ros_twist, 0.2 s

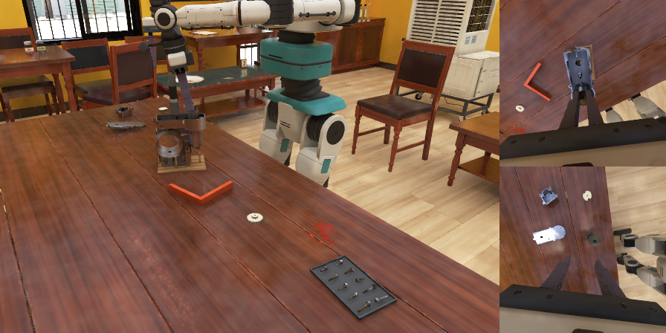R 481 -239 256, 0 0 -100, -94 34 0, 60. L 563 117 199, -16 7 -99, -41 -91 0, 16. Base. Camera 1066 1151 553, -52 -73 -44, -82 57 1

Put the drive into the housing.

right_twist: {linear: {x: 0.000, y: 0.000, z: 0.000}, angular: {x: 0.00, y: 0.00, z: 0.00}}
right_gripper: {position: 0.060}
left_twist: {linear: {x: 0.012, y: 0.000, z: -0.009}, angular: {x: 0.00, y: 0.00, z: 0.00}}
left_gripper: {position: 0.008}
cmd_vel: {linear: {x: 0.000, y: 0.000}, angular: {z: 0.00}}
